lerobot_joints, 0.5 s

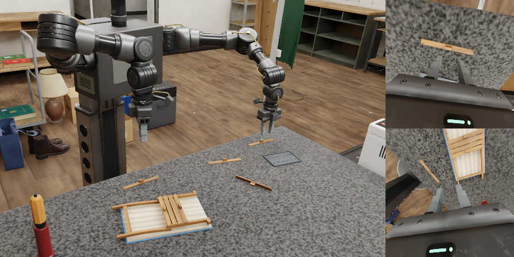R joints 121 35 -115 123 -71 18 -58, 450 -242 272, 0 0 -100, 81 -59 0, 32. L joints 95 49 -125 78 -60 9 100, 544 478 66, 0 0 -100, 36 93 0, 38. Torso joints 732. Base. Camera 1236 -958 829, -56 70 -44, 76 64 5
{"right_j1.pos": 121.0, "right_j2.pos": 34.8, "right_j3.pos": -114.7, "right_j4.pos": 122.6, "right_j5.pos": -71.3, "right_j6.pos": 18.1, "right_j7.pos": -58.5, "right_grip.pos": 29, "left_j1.pos": 94.5, "left_j2.pos": 48.7, "left_j3.pos": -124.7, "left_j4.pos": 78.0, "left_j5.pos": -59.9, "left_j6.pos": 9.1, "left_j7.pos": 99.7, "left_grip.pos": 34, "t1.pos": 732.3, "forward.pos": 0.0, "left.pos": 0.0, "turn_left.pos": 0.0}

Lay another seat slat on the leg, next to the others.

{"right_j1.pos": 121.0, "right_j2.pos": 34.8, "right_j3.pos": -114.7, "right_j4.pos": 122.6, "right_j5.pos": -71.3, "right_j6.pos": 18.1, "right_j7.pos": -58.5, "right_grip.pos": 29, "left_j1.pos": 92.1, "left_j2.pos": 49.7, "left_j3.pos": -124.3, "left_j4.pos": 79.7, "left_j5.pos": -58.0, "left_j6.pos": 6.9, "left_j7.pos": 100.4, "left_grip.pos": 34, "t1.pos": 732.2, "forward.pos": -0.1, "left.pos": 0.0, "turn_left.pos": 0.0}
